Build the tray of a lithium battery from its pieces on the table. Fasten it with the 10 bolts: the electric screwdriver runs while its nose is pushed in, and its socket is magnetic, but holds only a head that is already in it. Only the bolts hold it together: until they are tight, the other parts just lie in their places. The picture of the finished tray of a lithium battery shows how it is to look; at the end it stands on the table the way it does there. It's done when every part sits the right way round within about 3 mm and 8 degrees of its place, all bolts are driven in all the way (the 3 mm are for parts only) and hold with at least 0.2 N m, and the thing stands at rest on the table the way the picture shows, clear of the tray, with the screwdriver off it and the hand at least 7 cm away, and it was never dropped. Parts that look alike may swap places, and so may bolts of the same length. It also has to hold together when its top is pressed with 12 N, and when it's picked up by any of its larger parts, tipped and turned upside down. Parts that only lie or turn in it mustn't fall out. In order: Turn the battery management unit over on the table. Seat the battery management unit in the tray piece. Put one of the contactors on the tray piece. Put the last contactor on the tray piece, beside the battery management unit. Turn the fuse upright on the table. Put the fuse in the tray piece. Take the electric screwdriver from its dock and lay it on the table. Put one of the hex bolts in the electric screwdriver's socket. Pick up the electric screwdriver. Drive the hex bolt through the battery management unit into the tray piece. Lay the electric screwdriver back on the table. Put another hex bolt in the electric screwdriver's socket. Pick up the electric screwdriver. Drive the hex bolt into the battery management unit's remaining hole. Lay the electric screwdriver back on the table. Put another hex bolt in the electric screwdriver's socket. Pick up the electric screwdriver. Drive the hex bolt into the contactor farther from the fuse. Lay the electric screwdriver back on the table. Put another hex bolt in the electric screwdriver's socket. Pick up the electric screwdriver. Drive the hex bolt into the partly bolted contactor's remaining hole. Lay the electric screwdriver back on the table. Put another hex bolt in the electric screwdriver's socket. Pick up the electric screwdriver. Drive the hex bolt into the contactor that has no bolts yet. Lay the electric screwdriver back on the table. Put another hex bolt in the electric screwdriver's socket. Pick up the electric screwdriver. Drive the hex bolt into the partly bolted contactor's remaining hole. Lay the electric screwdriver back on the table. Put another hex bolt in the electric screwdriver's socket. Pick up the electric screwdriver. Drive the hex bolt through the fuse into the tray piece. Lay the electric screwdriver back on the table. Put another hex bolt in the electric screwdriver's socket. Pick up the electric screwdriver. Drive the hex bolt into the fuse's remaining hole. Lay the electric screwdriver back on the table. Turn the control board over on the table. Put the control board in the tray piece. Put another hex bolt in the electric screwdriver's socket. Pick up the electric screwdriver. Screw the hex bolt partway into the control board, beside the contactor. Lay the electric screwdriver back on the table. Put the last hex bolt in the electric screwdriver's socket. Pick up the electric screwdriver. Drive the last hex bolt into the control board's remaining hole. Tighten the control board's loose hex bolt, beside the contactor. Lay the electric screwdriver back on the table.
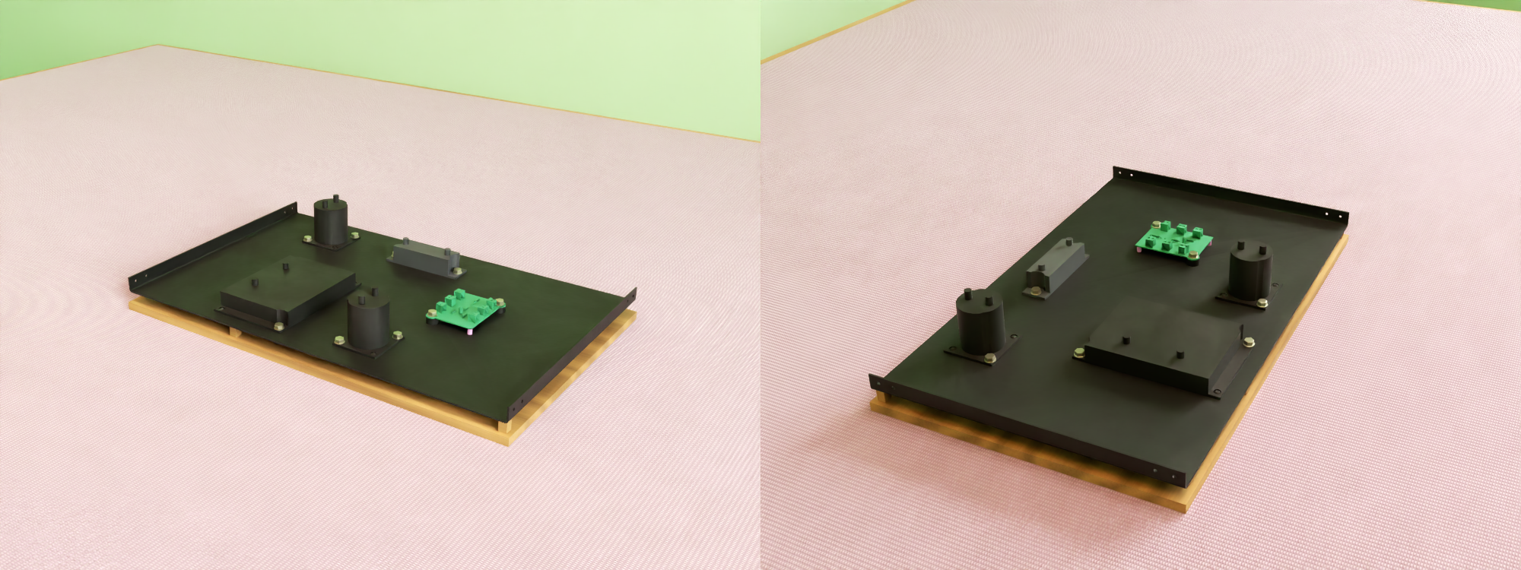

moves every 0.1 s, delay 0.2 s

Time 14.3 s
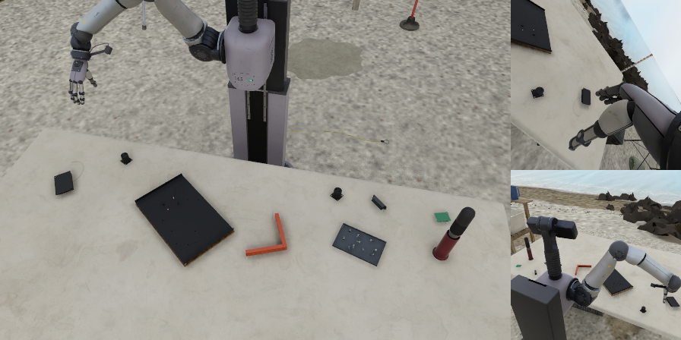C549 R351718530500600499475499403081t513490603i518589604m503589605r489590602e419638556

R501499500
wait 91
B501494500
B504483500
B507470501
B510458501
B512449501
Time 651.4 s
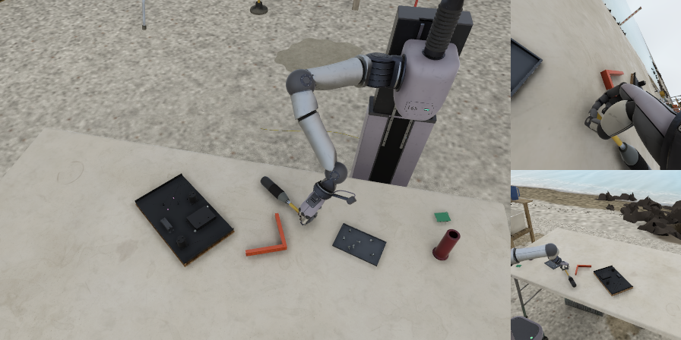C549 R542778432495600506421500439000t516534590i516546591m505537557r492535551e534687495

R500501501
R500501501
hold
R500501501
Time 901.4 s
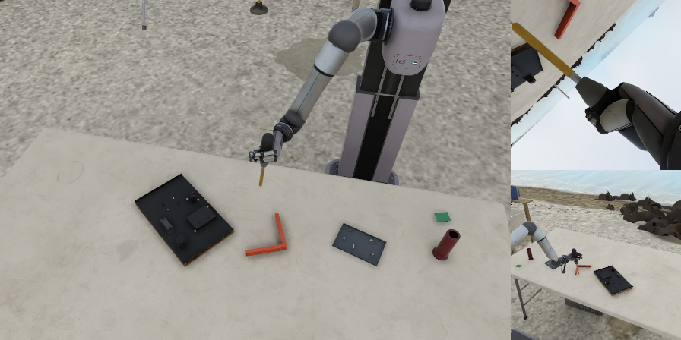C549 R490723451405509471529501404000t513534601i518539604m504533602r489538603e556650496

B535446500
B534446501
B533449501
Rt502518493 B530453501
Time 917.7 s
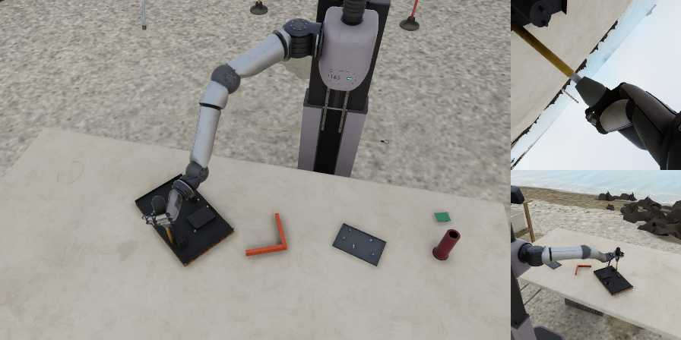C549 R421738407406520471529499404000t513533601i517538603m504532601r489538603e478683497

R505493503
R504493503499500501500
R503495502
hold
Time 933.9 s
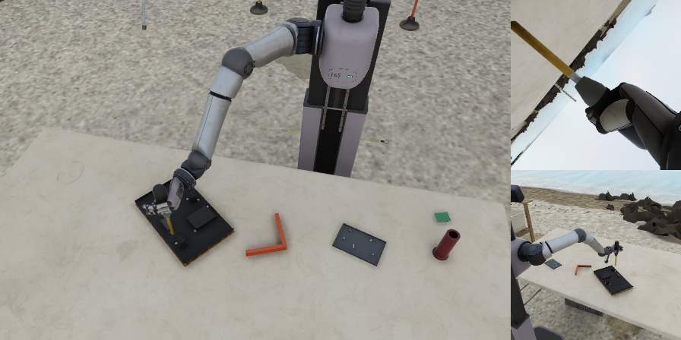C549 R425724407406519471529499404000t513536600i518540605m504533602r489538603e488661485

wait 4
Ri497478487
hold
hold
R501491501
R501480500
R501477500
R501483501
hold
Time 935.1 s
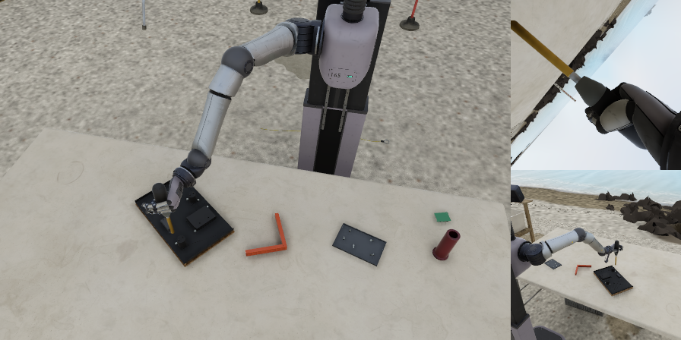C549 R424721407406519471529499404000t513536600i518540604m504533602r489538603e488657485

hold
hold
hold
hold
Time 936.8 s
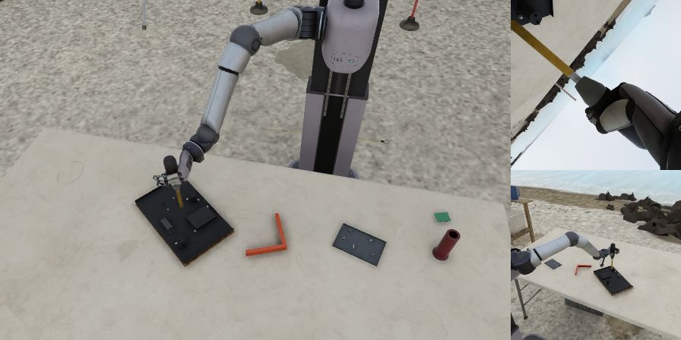C549 R430719427406519471530499405000t513536600i518540604m504533602r489538603e493656507

hold
hold
hold
hold
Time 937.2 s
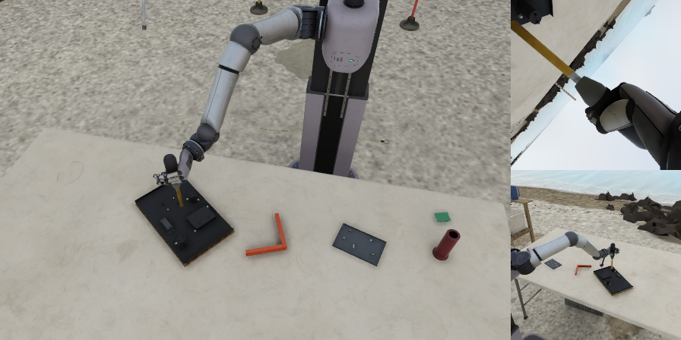C549 R430718428406519471530499405000t513536600i518540604m504533602r489538603e493656507

hold
hold
hold
hold
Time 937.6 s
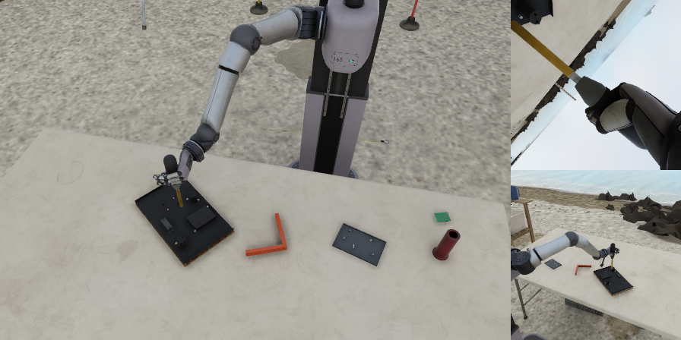C549 R430718428406519471530499405000t513536600i518540604m504533602r489538603e493656507

R512498504501502496500
R531498510502507490500
R548497516504511485500
R557495521504513482500
R558494524504514481500
R557496524503514480500e524463504
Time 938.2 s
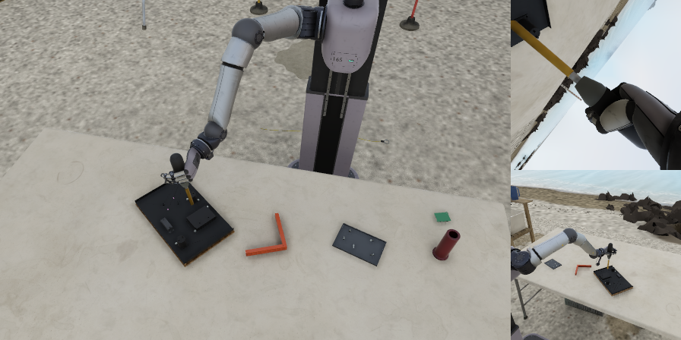C549 R440719432407530479522498402000t513536600i518540604m504533602r489538603e499646507

R557497524503514479500t503521490
R558498523502514479500i497477487
R558499523501514480500e522474505
R557500523500515480500
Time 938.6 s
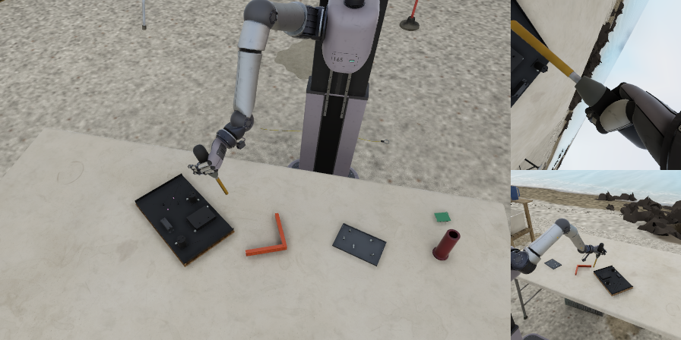C549 R459719440415552494506498400000t513536600i518540604m504533602r489538603e507634508

R556502523499515479500
R556503521498515479500
R554508519497515478500e505491506
R550515518496516477500
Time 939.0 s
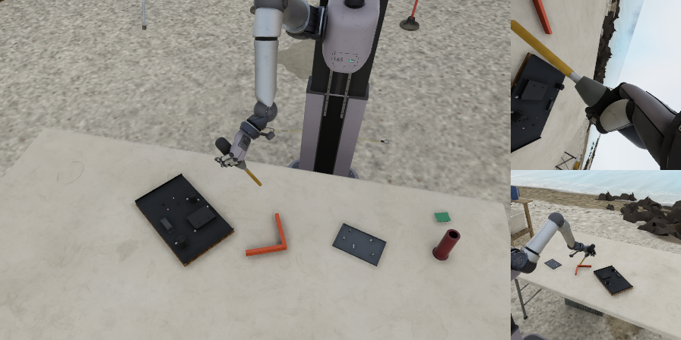C549 R479720448429570507488498401000t513536600i518542605m504533602r489538603e513627510

R545524517494518475500
R540532516493519473500i497475485
R537538515490520473500
R534541515489520473500
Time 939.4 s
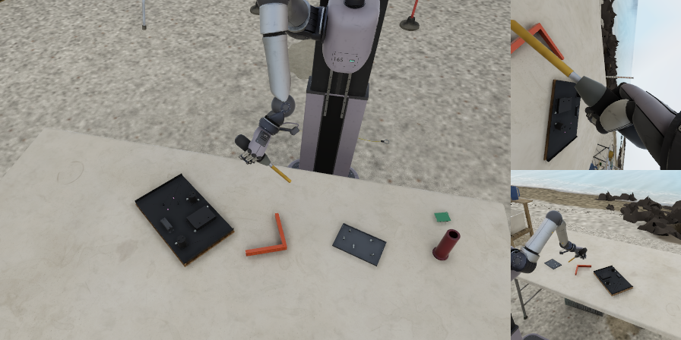C549 R496727454453587514469499405000t513536600i518541605m504533602r489538603e511628510

R532542515487520474500
R531543514485519475500
R529543514485518478500e469548497
R524542513487515482500
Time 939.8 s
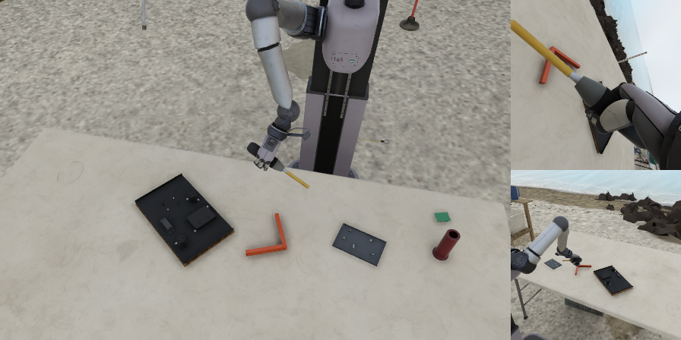C549 R508743459485599509447500415000t513536600i518540605m504533602r489538603e501639508

R517541511490511487500
R511540509493507491500
R507540505496504495500
R505540502
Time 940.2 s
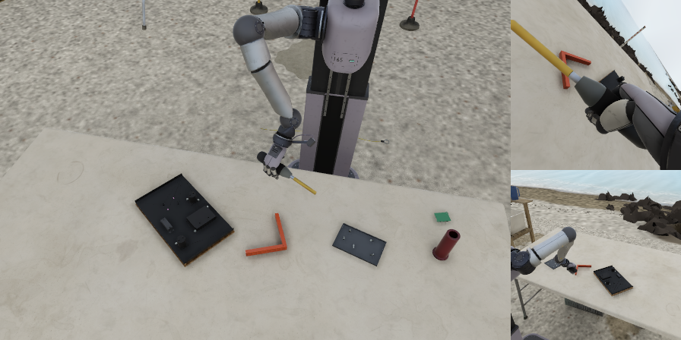C549 R516759463506600495433500426000t513536600i518540605m504533602r489538603e495655506

R504533501
R503520501499500500500
hold
R501500501
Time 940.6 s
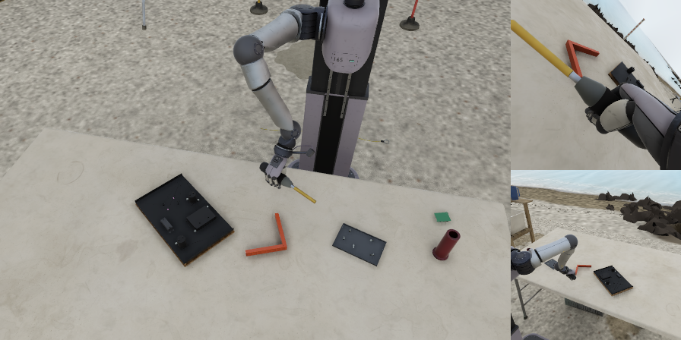C549 R518772463509599493431501427000t513536600i518540605m504533602r489538603e496666503

hold
hold
hold
hold
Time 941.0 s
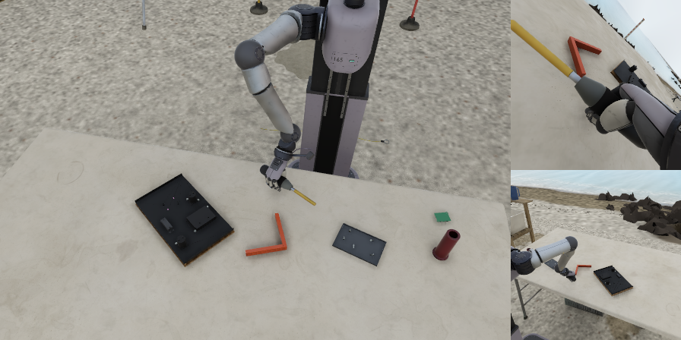C549 R518773463509599492431500427000t513536600i518540605m504533602r489538603e496666503

R501498501500500501500
hold
R501500501
R502503501
R502505500
R502505500
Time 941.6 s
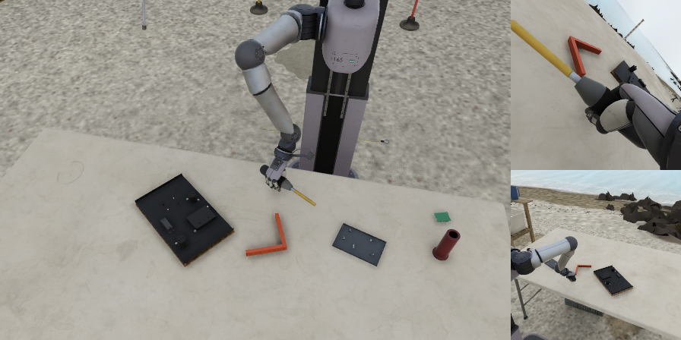C549 R518774463508599492431500427000t513536600i518540605m504533602r489538603e496667503

R501505500t503520491
R501504500
R501504500
R501504500t503521490
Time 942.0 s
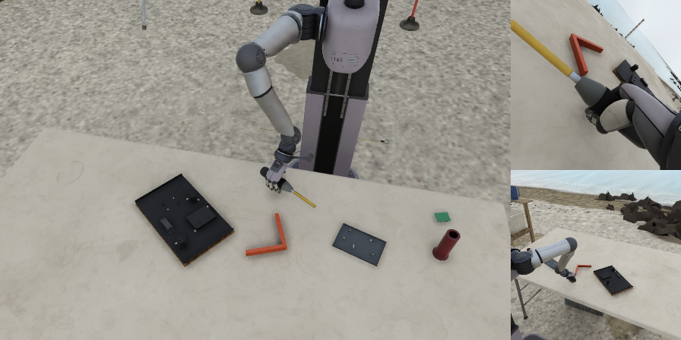C549 R518776463508599492431500427000t513536600i518540604m504533602r489538603e497669502

R501505500
R502505501
R502505501
R502504501
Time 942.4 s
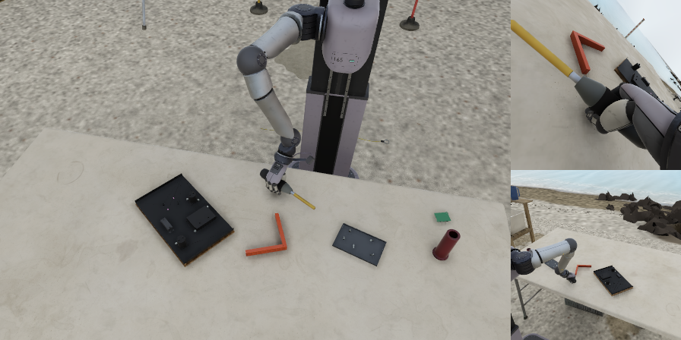C549 R518779463508599492431500427000t513536600i518540604m504533602r489538603e498671502

R502498501
Rr500502501
hold
Rr500501500
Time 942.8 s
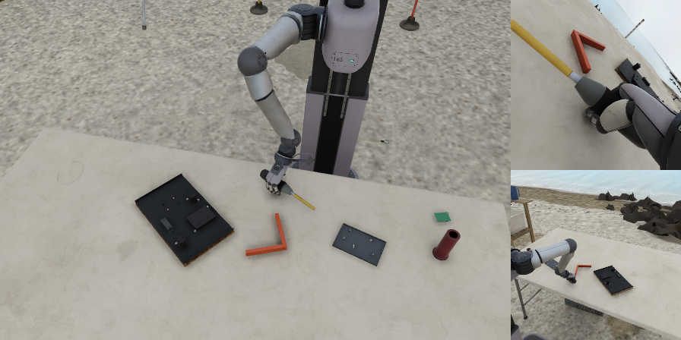C549 R518779463508599492431499427000t513536600i518540604m504533602r490538602e498671501

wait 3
Rt501512495i498486493m500498498
Rt500501500i500499500m500499500
Rt500499500i500501500m500501500r500502500
Rt500498500i500501499m499503500r500503500
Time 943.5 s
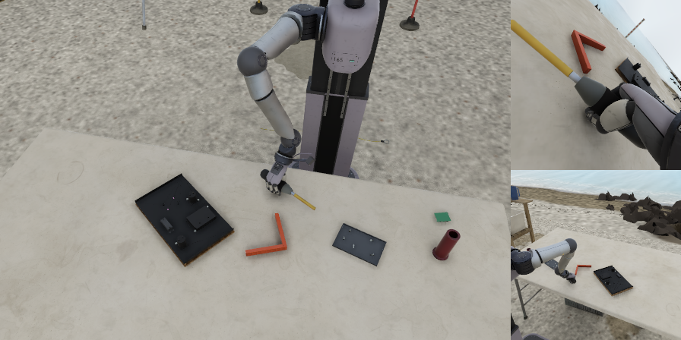C549 R518779463508599492431500427000t514535600i518542605m504533602r490538602e498671501

Rt499498500i500502499m499505500r500504500
Rt499498500i499499498r500504500
R501499501t499497501i500505499m499506501r500505500
Ri499505498
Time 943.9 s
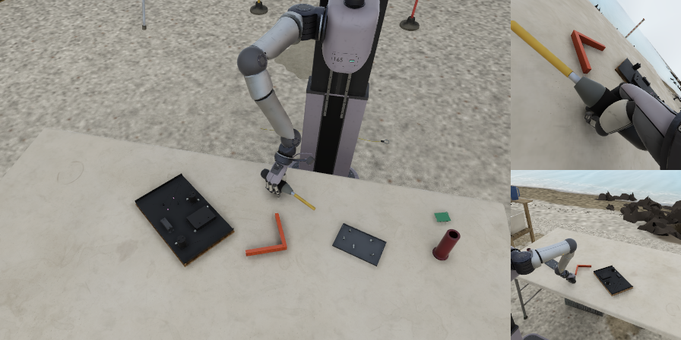C549 R518779463508599492431499427000t513530601i518547607m503537601r490542602e498671501

Ri500504497
hold
Rt499496501i500505498m499510501r500505500
Rt499493502m500513502r500507500
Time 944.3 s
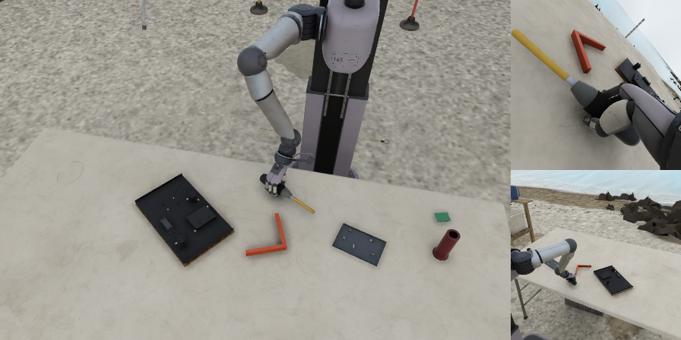C549 R518779463508599492431500427007t513527602i518551603m503541602r490545602e498671501

Rt499490503i499507501m501515503r500513500
R501498500t500491502m501513502r500511500
Rt501491501i499504501m502512502r500508500
Rt501504500i500506501m501507501r500500501
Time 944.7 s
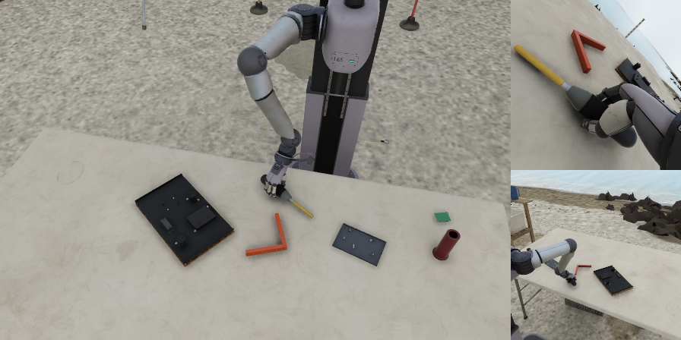C549 R518779463508599492431499427028t511516605i517558604m503555604r490556601e498671501

Rt501515498i500500501m500497500r500499501
Rt502529493i500490499m500491498r500498500
R501499501t504538485i500481496m500486497r500494498
Rt505539482i500480494m500485495r500492498
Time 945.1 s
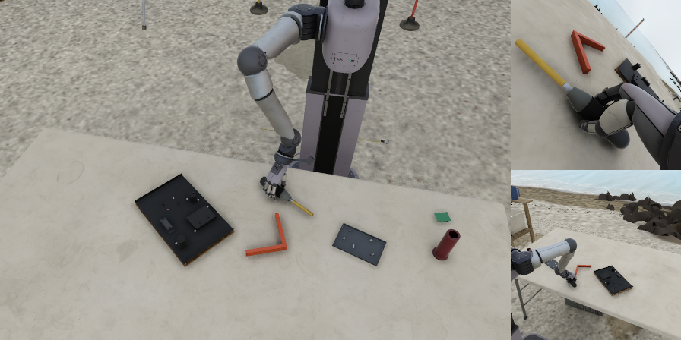C549 R518778463508599492431499427027t512521604i517561605m504559605r490560603e498671502

Rt503531487i500484496m500488497r500495499
Rt500523492i500488497m500490497r500497499
R501500501t499512497i500494499m500495499r500499500
Rt499501500i500499500m500499500r501500500
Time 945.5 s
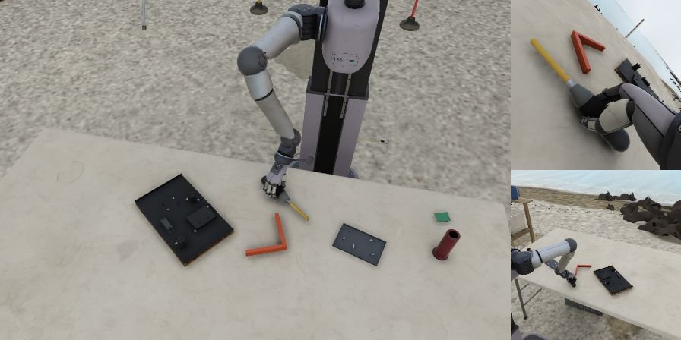C549 R518778463508599492431499427024t515523605i517561605m504559605r489558602e498671502

Rt499499500i500501500m500501500r500502500
Rt500499499i500503500m500503500r500503500
Rt500500499i500502500
R501500500
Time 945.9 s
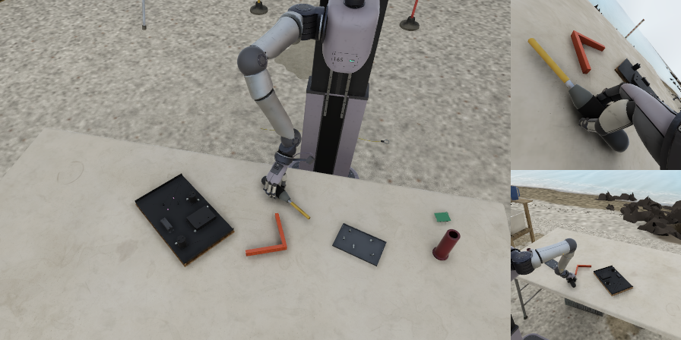C549 R518779463508599492431499427029t515519605i517562605m504559605r489559602e498671501

Rt500498500i500502500m500505501r500503500
Ri500499500m500506501
Rt500498500i500499500
Ri500499500m500506501
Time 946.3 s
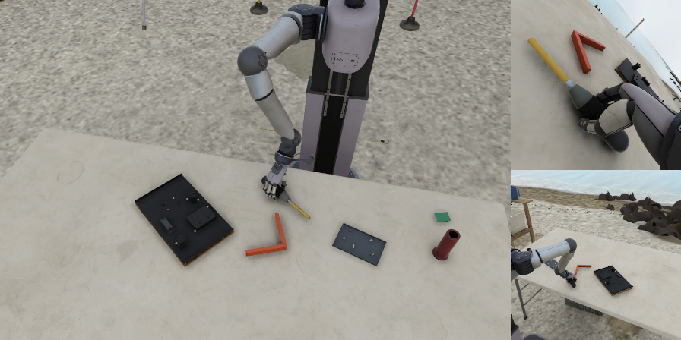C549 R518779463508599492431499427032t515518604i517564605m504561605r489563602e498671501

Rt499495500i500503500m500508501r500504500
Rm500508501
Rt498496500i501503500m500508501
hold
hold
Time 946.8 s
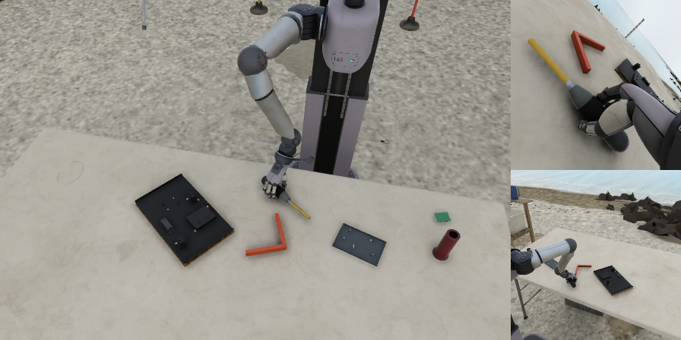C549 R518778463508599492431499427040t514514605i517565605m504567605r489566602e498671501

Rm500503501
hold
Rm500502501
hold
Rm500501501
hold
R501500500t500495500i500505500m500506500r500505500
R501496500
R502491500501500501500t500495500i500505500m499507500
R502483500503500502500t500494500i500506500m500505500r500506500
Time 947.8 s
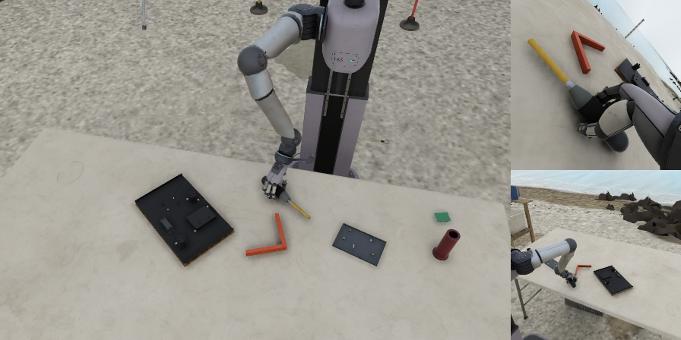C549 R518778463508599492431499427049t513509604i518570605m504573605r489570602e498671501

R503476500504500504500m500502500
R503468500506500506500
R503466500506500508500m500499500
R502474500505501506500
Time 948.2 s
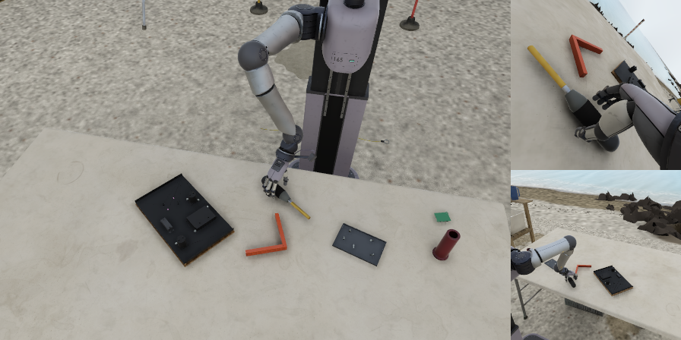C549 R519771463504600496431500427060t513504605i518575605m503577605r489576602e499664501

hold
hold
hold
hold
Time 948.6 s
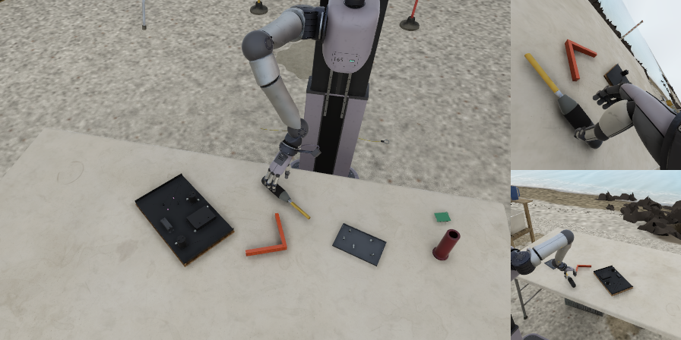C549 R519765463499600500431499428060t513503605i518576605m503576605r489576602e502657500

hold
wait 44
B500501500
B503508500
B508519500
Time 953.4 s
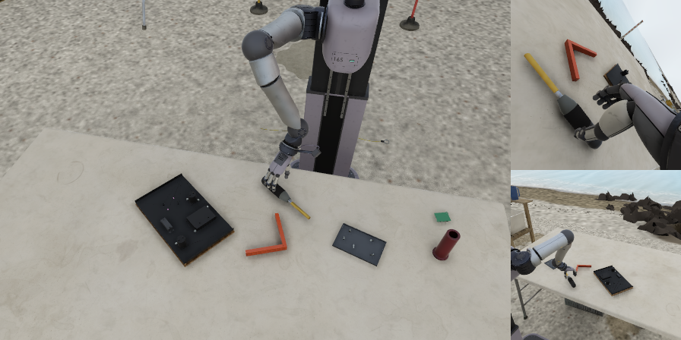C549 R519765463499600500431499428060t513503605i518576605m503576605r489576602e502657500

B514532500
B518542500
B521550501
B523555501
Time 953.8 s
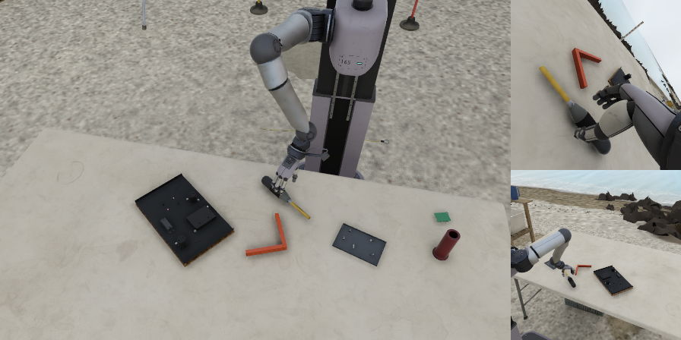C549 R530764455499600500431499428060t513503605i518576605m503576605r489576602e513657492

B523556500
B522554500
B521550501
B518542501
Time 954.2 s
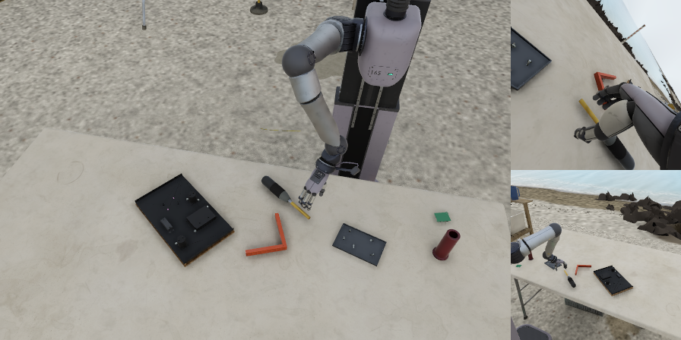C549 R552765440499600501431499428060t513503605i518576605m503576605r489576602e535657477

B513531500
B508519500
B503508500
hold
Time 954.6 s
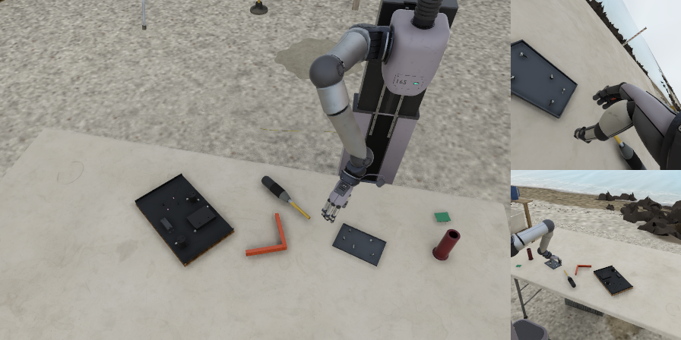C549 R565765430498600501431499428060t513503605i518576605m503576605r489576602e548657468

hold
hold
hold
hold
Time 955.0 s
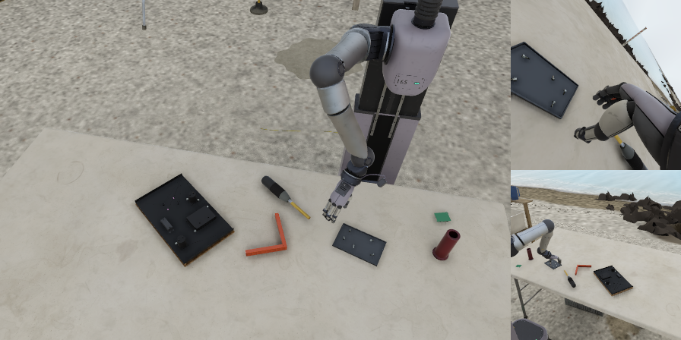C549 R564765431499600500431499428060t513503605i518576605m503576605r489576602e548657468

hold
hold
hold
hold
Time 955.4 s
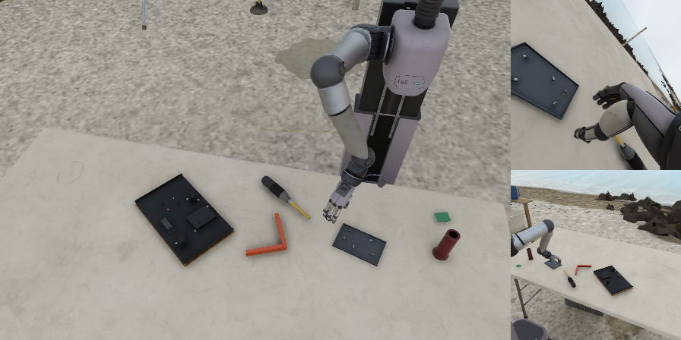C549 R565765431499600500431499428060t513503605i518576605m503576605r489576602e548657468

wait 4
Rt500499500m500499500
Rt500497500i499504500m500492499r500495499
Rt500492500i497508500m500474487r501479493
Rt500489499i495511499m501463467r502461476
Rt500489498i496509498m502471462r502464462
Rt500493499m502487471r502479465
